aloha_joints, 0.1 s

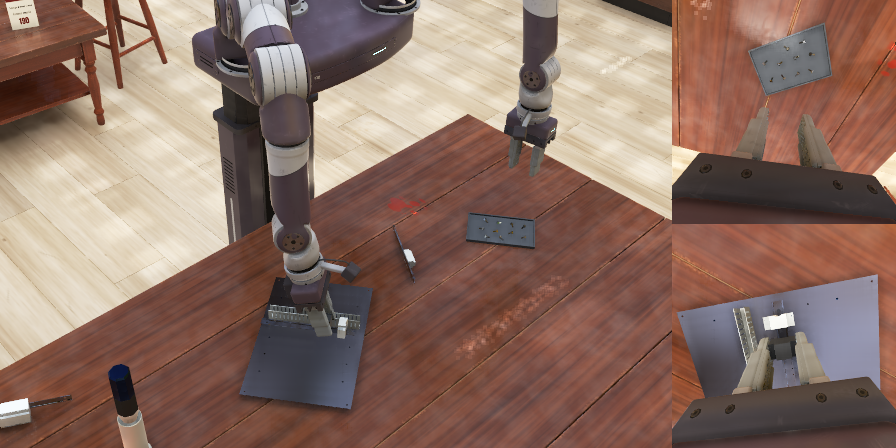R joints 27 71 15 90 97 14 16, 429 -320 69, 19 16 -97, 64 -77 0, 30. L joints 10 52 19 99 -1 9 91, 423 252 152, 1 0 -100, -98 -18 -1, 39. Torso joints 859. Base. Camera 1261 -1045 1218, -57 52 -64, 67 75 1
[0.170, 0.913, 0.329, 1.736, -0.011, 0.161, 1.587, 0.41, 0.477, 1.231, 0.261, 1.579, 1.699, 0.241, 0.285, 0.32, 0.859, 0.000, 0.000, 0.000]

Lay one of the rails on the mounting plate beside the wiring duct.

[0.170, 0.913, 0.329, 1.736, -0.013, 0.161, 1.589, 0.41, 0.476, 1.293, 0.278, 1.502, 1.724, 0.242, 0.262, 0.23, 0.859, 0.000, 0.000, 0.000]
